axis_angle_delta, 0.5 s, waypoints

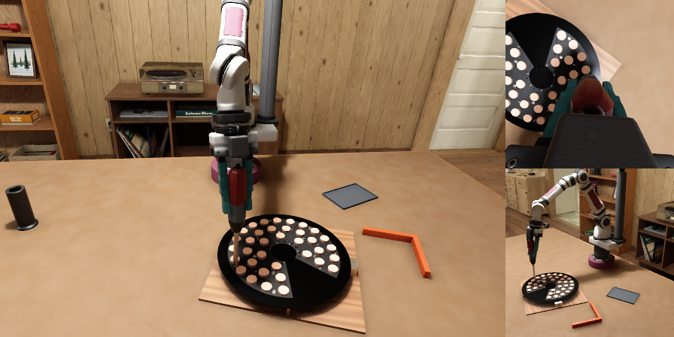R 452 -53 184, 26 5 -96, 17 -98 0, 32. Camera 951 -117 520, -88 16 -46, 16 99 4

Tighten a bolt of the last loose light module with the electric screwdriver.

position: -0.4 0.7 1.0; rotation: -0.19 0.34 -0.92 0.3; gripper: 2.0
